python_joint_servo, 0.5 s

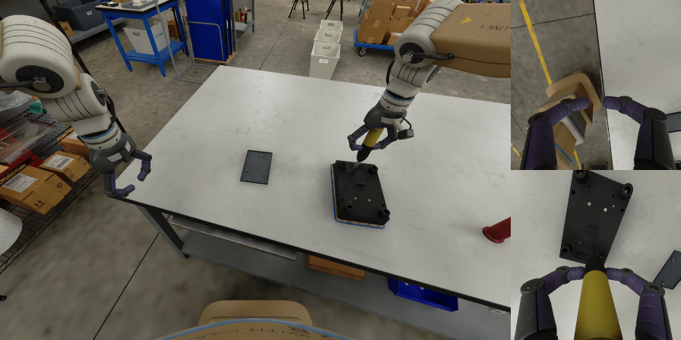R joints 110 18 -130 55 -69 34 33, 520 -307 154, 2 3 -100, -9 100 3, 23, tips 0 -21 129, 0 19 130. L joints 119 35 -124 103 -68 18 -47, 400 291 150, -1 0 -100, 93 -37 -1, 17, tips 0 17 130, 0 -16 131. Torso joints 463. Base. Head 0 50. Camera 101 1 568, 64 0 -77, 0 -100 0
right.servo_j([1.919, 0.315, -2.267, 0.965, -1.201, 0.592, 0.572])
right.gripper.move(0.023)
right.move_thumb(0.000, -0.021, 0.129)
right.move_index(0.000, 0.019, 0.130)
left.servo_j([2.078, 0.603, -2.170, 1.806, -1.182, 0.313, -0.813])
left.gripper.move(0.017)
left.move_thumb(0.000, 0.017, 0.130)
left.move_index(0.000, -0.016, 0.131)
torso.move(0.463)
base.move(0.000, 0.000, 0.000)
head.move(0.001, 0.873)

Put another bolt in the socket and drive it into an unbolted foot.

right.servo_j([1.903, 0.319, -2.265, 0.966, -1.190, 0.584, 0.575])
right.gripper.move(0.008)
right.move_thumb(0.000, -0.002, 0.118)
right.move_index(0.000, -0.011, 0.110)
left.servo_j([2.079, 0.602, -2.170, 1.804, -1.183, 0.315, -0.813])
left.move_index(0.000, -0.016, 0.130)
